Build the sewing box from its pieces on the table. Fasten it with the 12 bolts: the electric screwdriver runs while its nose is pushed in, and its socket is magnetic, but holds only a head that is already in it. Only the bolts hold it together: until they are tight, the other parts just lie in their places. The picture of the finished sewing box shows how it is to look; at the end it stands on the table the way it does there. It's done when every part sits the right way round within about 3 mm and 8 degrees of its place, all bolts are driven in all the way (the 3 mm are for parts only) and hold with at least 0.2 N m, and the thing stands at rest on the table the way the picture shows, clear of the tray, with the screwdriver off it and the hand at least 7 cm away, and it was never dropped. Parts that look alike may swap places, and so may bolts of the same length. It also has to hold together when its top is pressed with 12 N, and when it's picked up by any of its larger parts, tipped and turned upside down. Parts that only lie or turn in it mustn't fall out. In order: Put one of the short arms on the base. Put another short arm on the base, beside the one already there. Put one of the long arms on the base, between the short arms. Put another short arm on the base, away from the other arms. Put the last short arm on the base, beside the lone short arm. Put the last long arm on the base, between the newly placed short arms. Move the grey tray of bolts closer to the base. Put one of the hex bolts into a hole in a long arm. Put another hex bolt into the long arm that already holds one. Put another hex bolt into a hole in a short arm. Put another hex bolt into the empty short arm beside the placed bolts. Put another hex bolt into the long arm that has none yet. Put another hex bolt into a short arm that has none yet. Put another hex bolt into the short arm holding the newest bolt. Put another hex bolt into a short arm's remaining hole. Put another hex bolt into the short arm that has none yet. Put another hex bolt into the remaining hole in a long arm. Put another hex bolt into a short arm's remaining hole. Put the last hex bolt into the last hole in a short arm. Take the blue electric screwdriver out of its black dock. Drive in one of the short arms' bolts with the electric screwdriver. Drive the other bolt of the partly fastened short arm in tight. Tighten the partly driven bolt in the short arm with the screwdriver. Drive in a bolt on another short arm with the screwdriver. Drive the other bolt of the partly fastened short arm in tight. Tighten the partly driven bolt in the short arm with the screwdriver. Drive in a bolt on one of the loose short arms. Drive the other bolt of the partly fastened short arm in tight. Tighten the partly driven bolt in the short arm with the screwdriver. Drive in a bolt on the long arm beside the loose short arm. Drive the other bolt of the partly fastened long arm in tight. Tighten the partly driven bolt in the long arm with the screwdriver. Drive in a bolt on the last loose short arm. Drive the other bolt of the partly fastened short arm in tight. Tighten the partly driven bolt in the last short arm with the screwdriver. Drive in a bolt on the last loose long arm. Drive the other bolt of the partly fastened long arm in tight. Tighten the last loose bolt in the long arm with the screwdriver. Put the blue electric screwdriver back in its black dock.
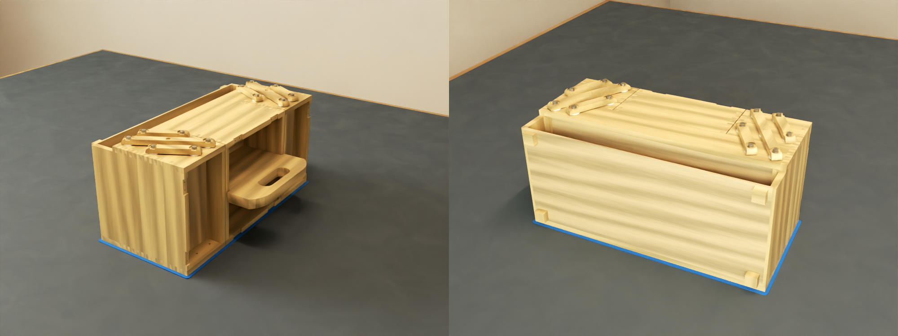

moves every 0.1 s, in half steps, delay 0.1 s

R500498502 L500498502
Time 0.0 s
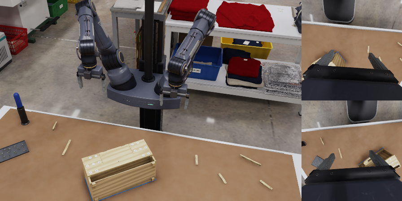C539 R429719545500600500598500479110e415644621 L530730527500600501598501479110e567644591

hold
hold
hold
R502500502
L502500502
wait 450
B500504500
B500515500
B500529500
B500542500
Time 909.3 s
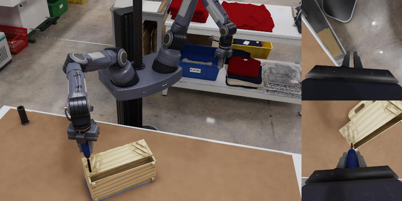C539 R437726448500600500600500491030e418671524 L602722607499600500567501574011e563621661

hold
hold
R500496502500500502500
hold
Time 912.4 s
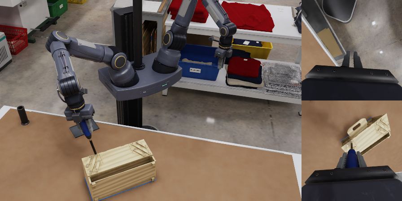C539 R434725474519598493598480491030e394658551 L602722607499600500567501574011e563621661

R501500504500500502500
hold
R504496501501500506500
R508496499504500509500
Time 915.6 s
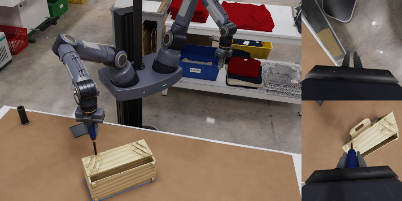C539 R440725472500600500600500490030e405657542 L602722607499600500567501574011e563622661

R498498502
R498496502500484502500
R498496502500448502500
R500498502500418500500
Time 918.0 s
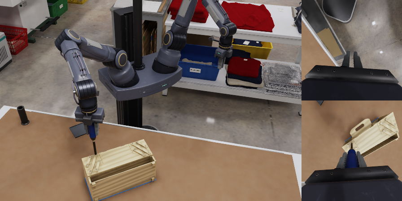C539 R440724472500600501600500491030e409652542 L602722607499600500567501574011e563622661

hold
R498498502e565440510
hold
hold
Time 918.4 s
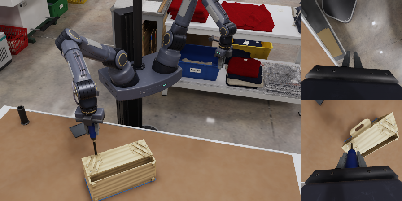C539 R440725472501600501600499491030e416645543 L602722607499600500567501574011e563621661

R496496501498486502500
R498498502498450502500
R498498502500420500500
R502498502500406500500
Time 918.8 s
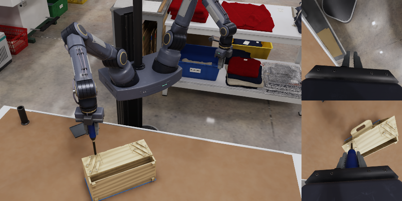C539 R440724472500600500599500515030e416645544 L602722607499600500567501574011e563621661

R500498502500414500500
R499498504500476500500
R499498504500548500500
R500498502500586502500
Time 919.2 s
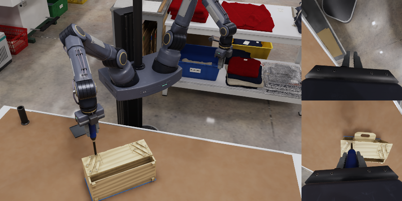C539 R440724472500600501588499548030e416645544 L602722607499600500567501574011e563621661

R500498502500594502500
R500498502500596502500
R500498502500596500500
R500500502498596500500
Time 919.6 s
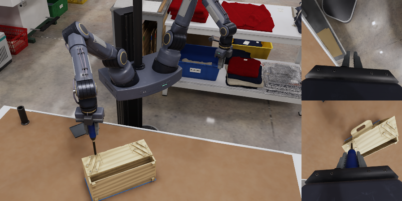C539 R440724472500600501598500482030e419642544 L602722607499600500567501574011e563621661

R500500502498596500500
R500498502500578500500
R498498502500510502500
R498498502500444502500
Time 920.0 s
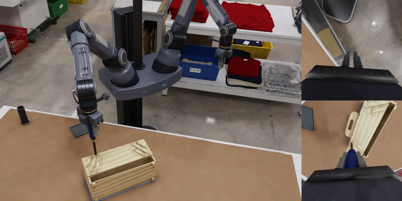C539 R440724472501600501571500430030e422641544 L602722607499600500567501574011e563621661

R497498504500410500500
R499500504500406500500
R500498502500432500500
R500498502500470500500
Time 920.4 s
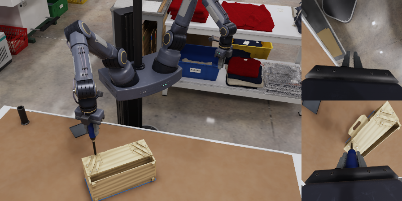C539 R440724472500600500599500484030e420642544 L602722607499600500567501574011e563621661

R500498502
hold
hold
hold
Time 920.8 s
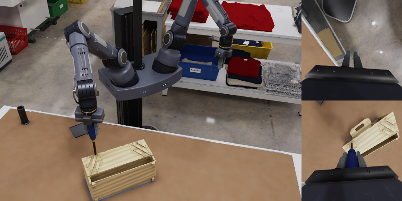C539 R440724472500600500600500491030e420642544 L602722607499600500567501574011e563621661

Re544478502
R500496502
R500492502
R498488500
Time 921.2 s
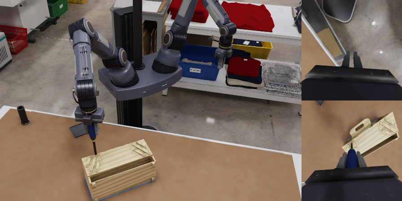C539 R440724472500600501600500491030e425639544 L602722607499600500567501574011e563622661

R499480494
R501478492
R501486492
R501492494
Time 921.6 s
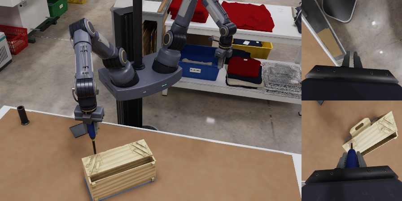C539 R440722471500600501600500490030e426639544 L602722607499600500567501574011e563622661

hold
hold
hold
hold
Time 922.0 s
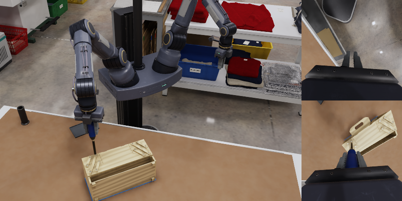C539 R440721470500600500600500490030e426640544 L602722607499600500567501574011e563622661

hold
hold
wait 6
R497496504498500500500
R496496509496500497500
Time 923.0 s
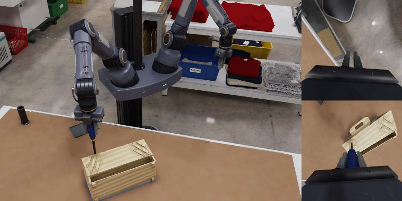C539 R440721470500600500600500490030e426639544 L602722607499600500567501574011e563622661

R491498517491500492500
R485498528484500487500
R481500535481500484500
R484500532482500485500
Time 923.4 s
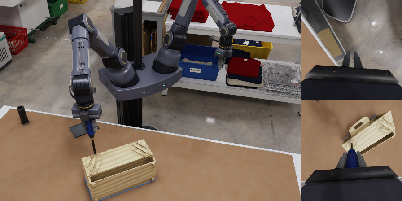C539 R437721475508599490599491491030e422634553 L602722607499600500567501574011e563622661

R488504522488500490500
R492508513
R497510506498500498500
R499506504
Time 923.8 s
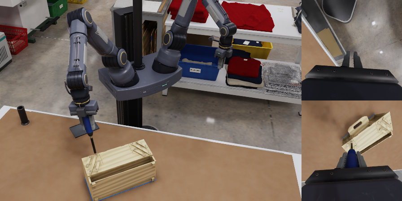C539 R435723477513598484599485492030e421632557 L602722607499600500567501574011e563622661

R499502504
hold
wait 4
R500500502
R500502502
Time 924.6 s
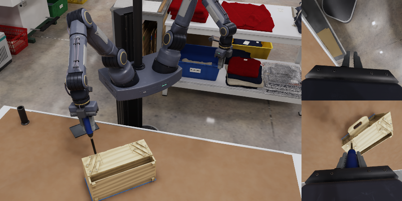C539 R435724477513598484599485492030e421633557 L602722607499600500567501574011e563622661

R500502502
R500500502
R502500502500500502500
R502498500502500502500
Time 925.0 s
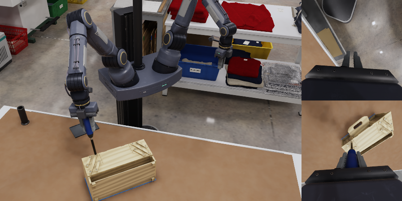C539 R435725477513598485599486492030e421633556 L602722607499600500567501574011e563622661

R505498497505500505500
R505496493509500508500
R508496489510500510500
R510496490512500510500
